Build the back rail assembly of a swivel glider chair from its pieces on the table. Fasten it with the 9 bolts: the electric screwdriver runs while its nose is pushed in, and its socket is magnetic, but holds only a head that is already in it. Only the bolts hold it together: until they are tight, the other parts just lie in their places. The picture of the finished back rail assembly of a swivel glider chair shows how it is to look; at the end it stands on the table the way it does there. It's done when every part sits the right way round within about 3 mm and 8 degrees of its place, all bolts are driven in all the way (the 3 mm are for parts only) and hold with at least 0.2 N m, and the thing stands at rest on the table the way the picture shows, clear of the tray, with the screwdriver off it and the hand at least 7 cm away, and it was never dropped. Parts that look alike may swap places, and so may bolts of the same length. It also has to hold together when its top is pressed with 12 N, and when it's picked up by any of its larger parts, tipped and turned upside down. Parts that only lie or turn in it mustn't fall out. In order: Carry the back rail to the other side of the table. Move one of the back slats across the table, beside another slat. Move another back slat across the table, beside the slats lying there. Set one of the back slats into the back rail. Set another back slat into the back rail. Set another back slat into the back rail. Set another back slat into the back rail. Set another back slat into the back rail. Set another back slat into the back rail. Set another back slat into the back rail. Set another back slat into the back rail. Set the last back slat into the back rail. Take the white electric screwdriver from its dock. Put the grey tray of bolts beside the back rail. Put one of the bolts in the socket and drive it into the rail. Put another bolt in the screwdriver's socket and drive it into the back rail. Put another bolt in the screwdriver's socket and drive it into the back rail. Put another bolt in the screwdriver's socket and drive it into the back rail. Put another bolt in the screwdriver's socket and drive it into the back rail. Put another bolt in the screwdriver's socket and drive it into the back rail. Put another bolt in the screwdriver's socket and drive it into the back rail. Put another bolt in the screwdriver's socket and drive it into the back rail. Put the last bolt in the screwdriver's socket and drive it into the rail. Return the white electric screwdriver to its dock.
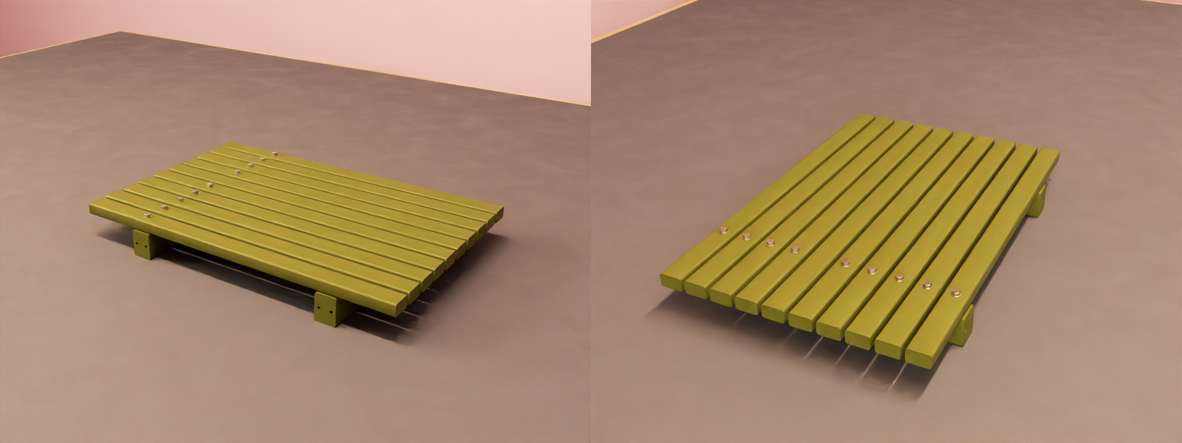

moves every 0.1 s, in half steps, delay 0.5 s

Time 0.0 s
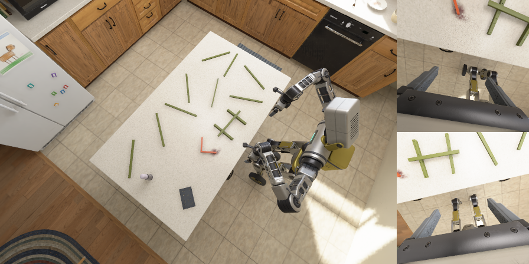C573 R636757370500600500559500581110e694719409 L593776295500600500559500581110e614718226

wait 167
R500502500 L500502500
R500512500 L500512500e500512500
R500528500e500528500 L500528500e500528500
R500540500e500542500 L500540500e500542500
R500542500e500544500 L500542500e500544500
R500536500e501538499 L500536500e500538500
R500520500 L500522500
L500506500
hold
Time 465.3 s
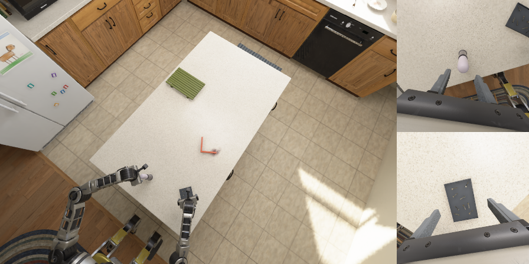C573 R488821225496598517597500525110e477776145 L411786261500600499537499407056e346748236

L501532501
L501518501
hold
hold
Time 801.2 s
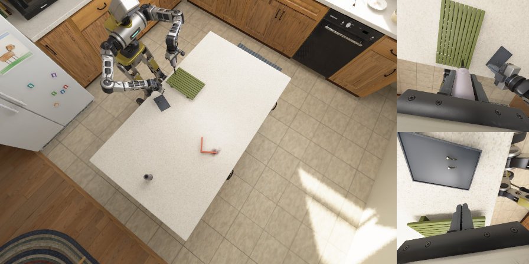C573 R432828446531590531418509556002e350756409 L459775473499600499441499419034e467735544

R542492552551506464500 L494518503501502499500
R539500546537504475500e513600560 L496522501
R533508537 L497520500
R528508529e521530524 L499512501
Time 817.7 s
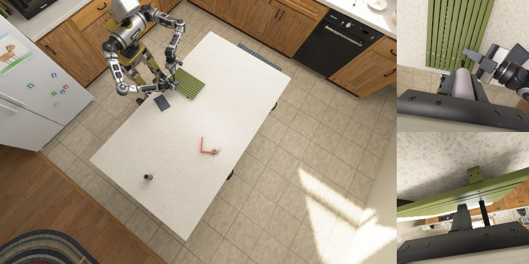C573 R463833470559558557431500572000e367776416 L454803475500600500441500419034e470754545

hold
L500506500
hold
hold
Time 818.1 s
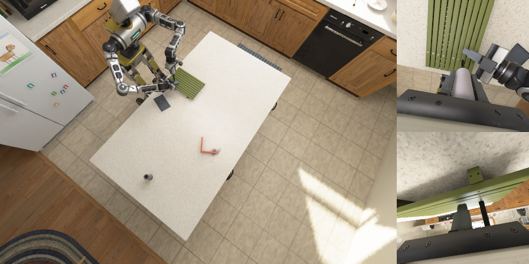C573 R463833470559558557431500572000e367776416 L454802475500600500441500419034e470757545

hold
hold
hold
hold
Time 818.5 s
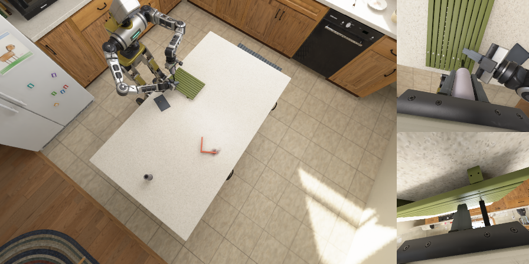C573 R463833470559558557431500572000e367776416 L454802475500600500441500419034e470757545

hold
hold
hold
hold
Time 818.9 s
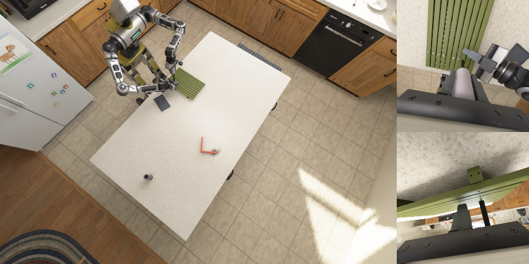C573 R463833470559558557431500572000e367776416 L454802475500600500441500419034e470757545

hold
hold
hold
hold
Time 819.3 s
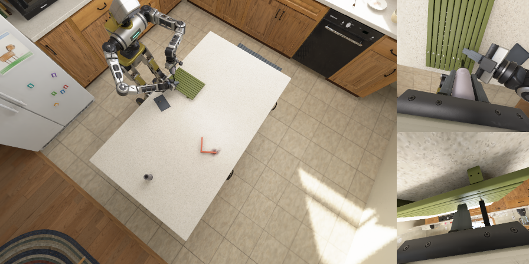C573 R463833470559558557431500572000e367776416 L454802475500600500441500419034e470757545

hold
hold
hold
hold
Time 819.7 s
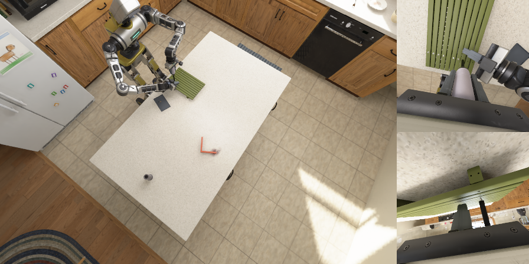C573 R463833470559558557431500572000e367776416 L454802475500600500441500419034e470757545

hold
hold
hold
hold
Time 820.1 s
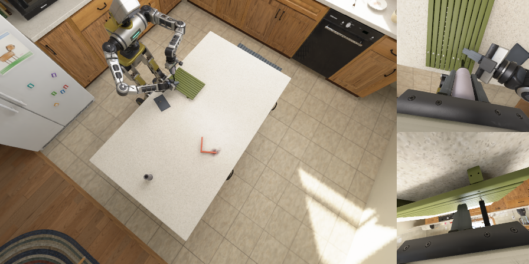C573 R463833470559558557431500572000e367776416 L454802475500600500441500419034e470757545

hold
hold
hold
hold
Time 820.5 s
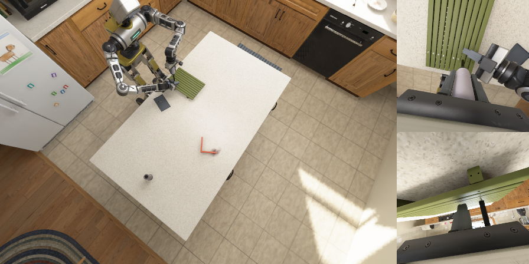C573 R463833470559558557431500572000e367776416 L454802475500600500441500419034e470757545

hold
hold
hold
hold
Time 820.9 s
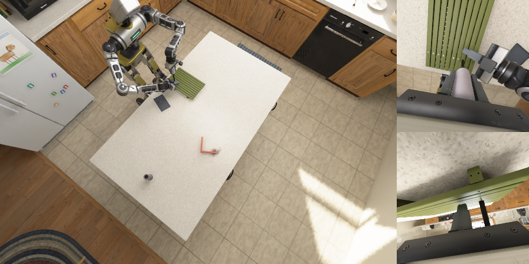C573 R463833470559558557431500572000e367776416 L454802475500600500441500419034e470757545

hold
hold
hold
hold
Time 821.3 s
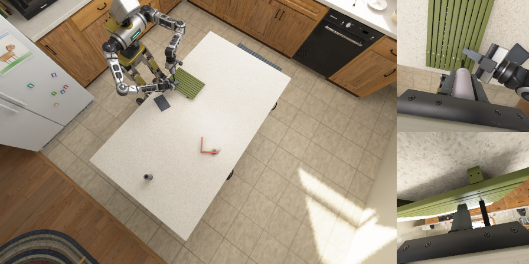C573 R463833470559558557431500572000e367776416 L454802475500600500441500419034e470757545

hold
hold
hold
hold
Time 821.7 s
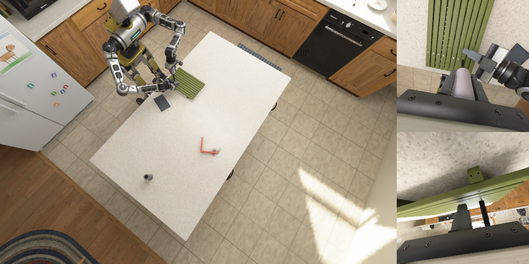C573 R463833470559558557431500572000e367776416 L454802475500600500441500419034e470757545

L497504500
L499502501
L500502500
L500502500
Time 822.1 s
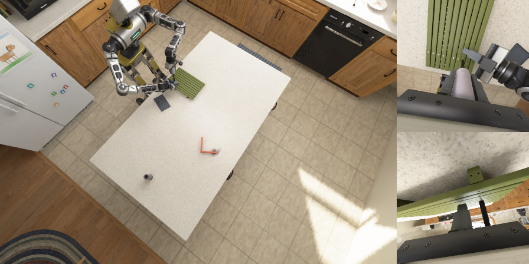C573 R463833470559558557431500572000e367776416 L454802475500600500441500419034e470757545

hold
hold
hold
hold
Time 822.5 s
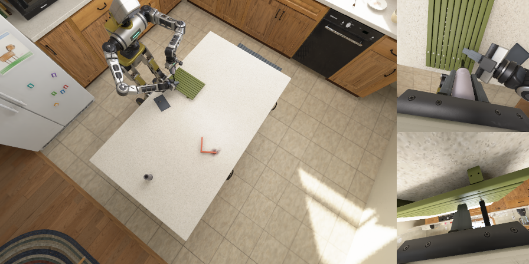C573 R463833470559558557431500572000e367776416 L454802475500600500441500419034e470757545

hold
hold
hold
hold
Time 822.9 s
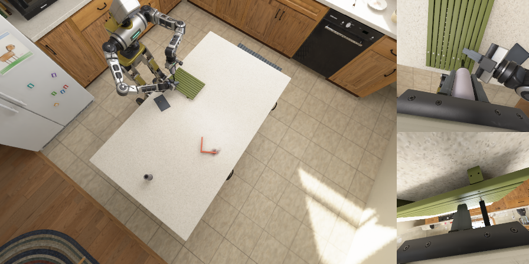C573 R463833470559558557431500572000e367776416 L454802475500600500441500419034e470757545

hold
hold
hold
hold
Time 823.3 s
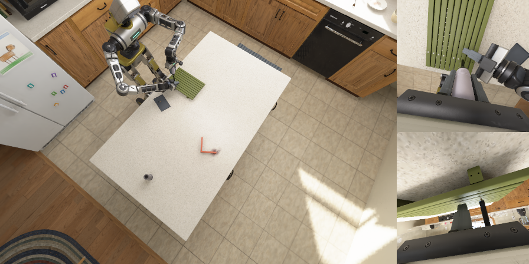C573 R463833470559558557431500572000e367776416 L454802475500600500441500419034e470757545

hold
hold
hold
hold
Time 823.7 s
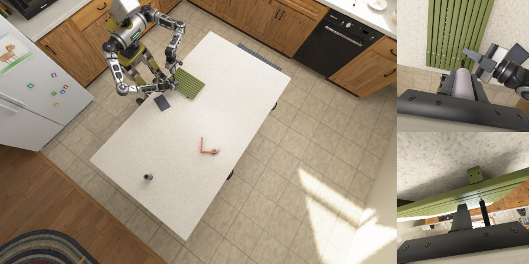C573 R463833470559558557431500572000e367776416 L454802475500600500441500419034e470757545

hold
hold
hold
hold
